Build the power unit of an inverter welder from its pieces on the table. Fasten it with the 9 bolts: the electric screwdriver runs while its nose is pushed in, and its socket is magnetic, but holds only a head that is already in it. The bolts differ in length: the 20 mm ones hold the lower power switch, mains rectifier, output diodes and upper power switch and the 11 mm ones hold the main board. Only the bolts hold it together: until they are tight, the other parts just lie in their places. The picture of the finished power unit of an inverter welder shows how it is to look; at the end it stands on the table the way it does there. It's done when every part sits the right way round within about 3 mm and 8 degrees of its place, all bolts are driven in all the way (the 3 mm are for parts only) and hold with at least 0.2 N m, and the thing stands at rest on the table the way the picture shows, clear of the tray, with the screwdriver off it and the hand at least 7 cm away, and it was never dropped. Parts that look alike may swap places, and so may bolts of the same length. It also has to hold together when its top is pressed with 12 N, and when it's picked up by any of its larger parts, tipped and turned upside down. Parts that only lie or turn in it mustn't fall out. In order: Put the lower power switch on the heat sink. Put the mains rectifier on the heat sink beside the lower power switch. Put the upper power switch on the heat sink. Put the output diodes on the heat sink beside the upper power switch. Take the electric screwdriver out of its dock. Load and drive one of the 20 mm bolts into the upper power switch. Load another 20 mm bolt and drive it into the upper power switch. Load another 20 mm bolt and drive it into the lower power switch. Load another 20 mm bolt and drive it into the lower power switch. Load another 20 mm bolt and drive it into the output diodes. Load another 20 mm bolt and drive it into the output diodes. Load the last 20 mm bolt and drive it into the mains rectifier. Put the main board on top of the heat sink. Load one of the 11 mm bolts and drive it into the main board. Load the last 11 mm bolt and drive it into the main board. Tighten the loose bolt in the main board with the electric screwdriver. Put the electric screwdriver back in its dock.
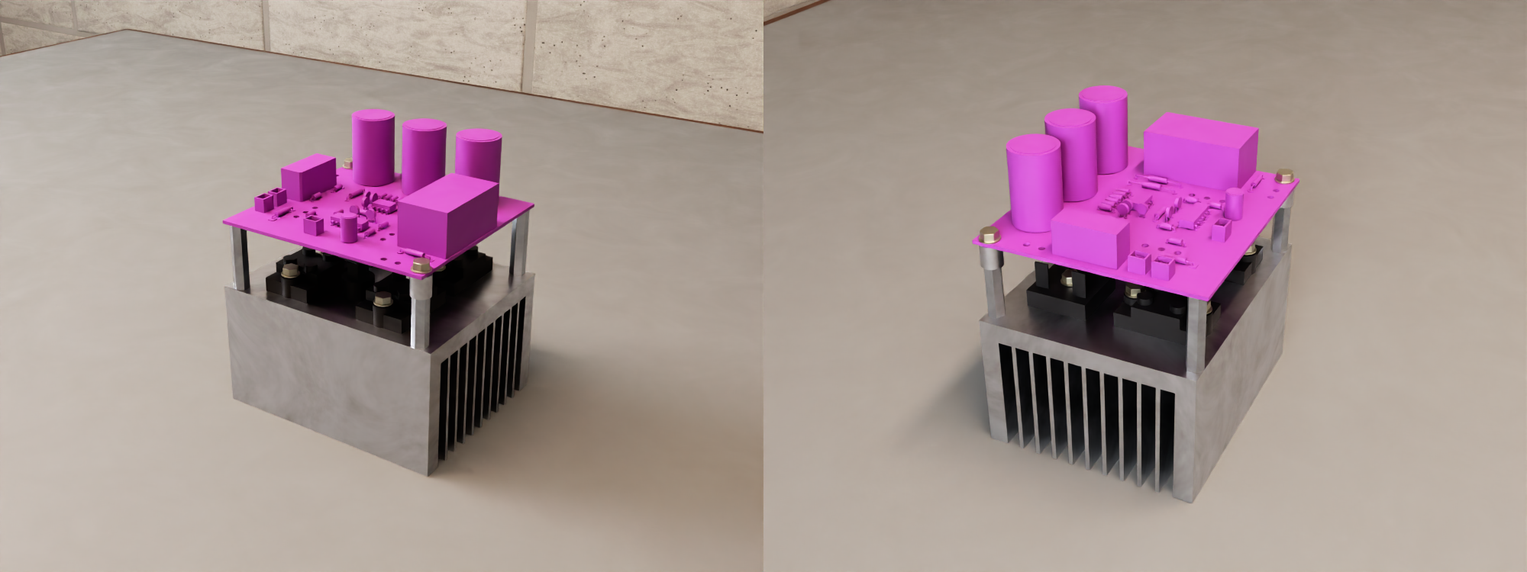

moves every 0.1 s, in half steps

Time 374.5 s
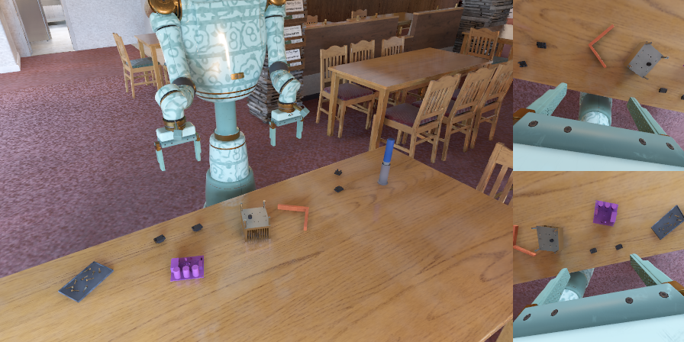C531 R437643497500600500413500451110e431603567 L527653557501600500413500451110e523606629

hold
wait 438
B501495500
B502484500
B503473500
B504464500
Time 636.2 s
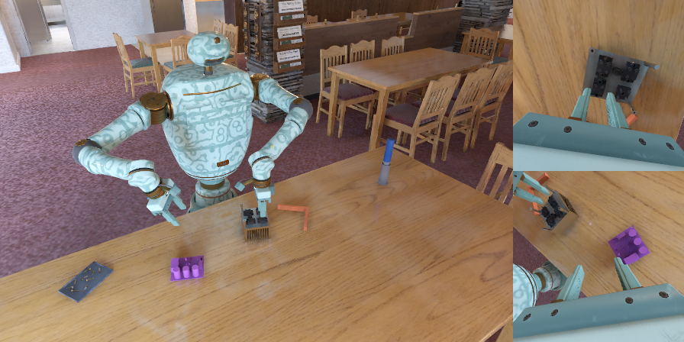C531 R434683481537591521480530407056e355638512 L502704512500600499485501599028e541626568

L521448512500494500500
L537458524497488501500
L557468537497482501500
L570474547496478500500e564464553
L579478552496476500500
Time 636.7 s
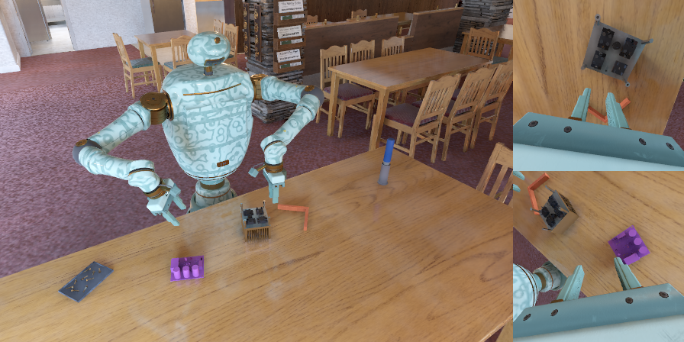C531 R434683481537591521480530407056e355639512 L515695520500600495471504596028e552616577

L581480556495474501533
L584482555496472502500
L585484556497472501500
L585482556496474500500
L585482556496474500500
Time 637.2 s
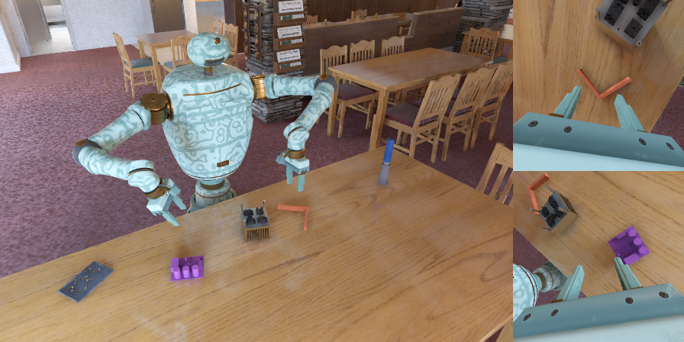C531 R434683481537591521480530407056e355639512 L537690534500600491449508586061e569612597

L585482556495474501500e540488587
L585482556495474501500
L584480555495474501500
R499500502 L584482558496474502500
L584482555496474502500
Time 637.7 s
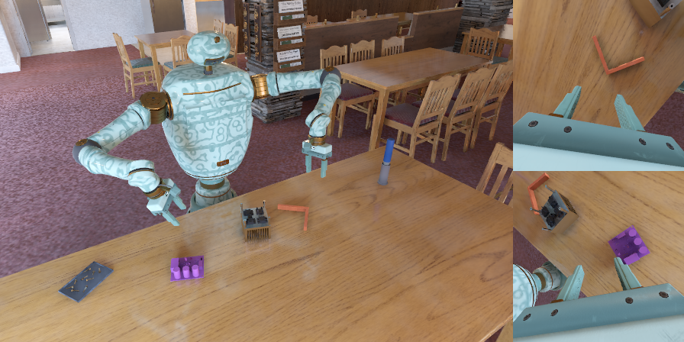C531 R434683481537591521480530407056e355638512 L559685549501599486430511571061e578611621

L584482555495472501500
L584480555495472501500
L583480557494474503500
L582480554494474503500
L582480554495474504500
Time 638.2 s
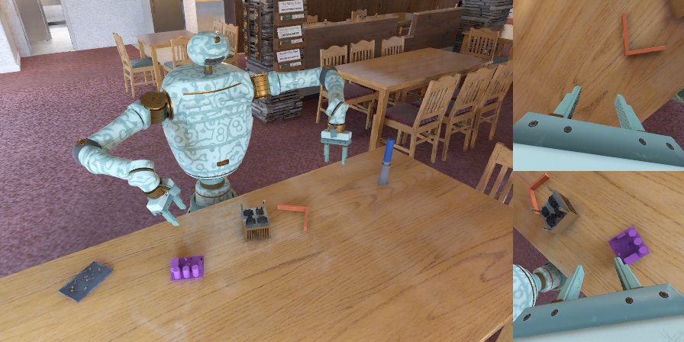C531 R434683481537591521480530407056e355638512 L580681563502598480415512551061e579614644

L582480554495474504500
L584480555494474503500
L584482555495474501500
L584482555495474504500
L584482555495474504500
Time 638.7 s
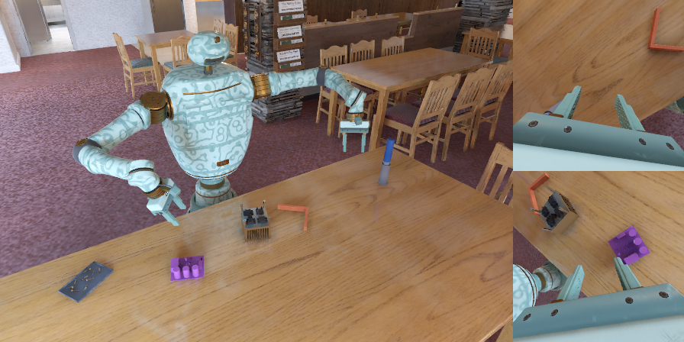C531 R434683481537591521480530407056e355638512 L602676578503597475405510529061e577619658

L582480554493474505500
L584480555493474505500
L582480554494476506500
L582482554494476506500
L582482554494474506500
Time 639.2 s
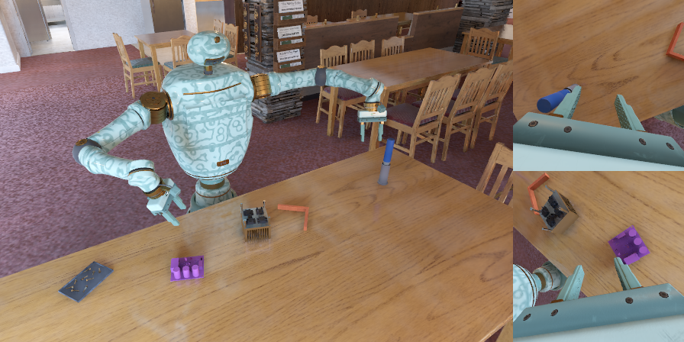C531 R434683481537591521480530407056e355638512 L624671592504595470400506507061e575621663

L582482554494474506500
L581480551494474503500
L574482547494476503500e506484478
L564484541495480504500
L548488530496486502500
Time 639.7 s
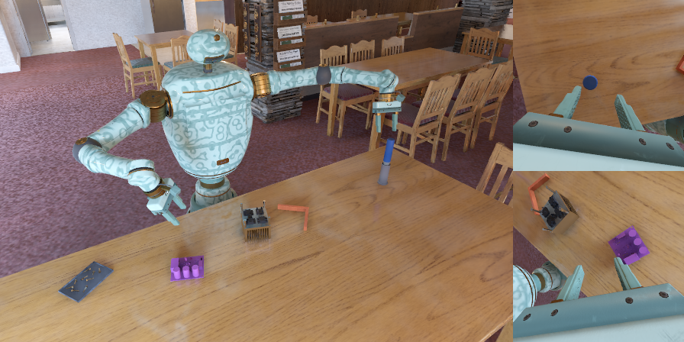C531 R434683481537591521480530407056e355637512 L643666605505594466401500486061e577618659

L530496520500490500500
L515496506
hold
hold
hold
hold
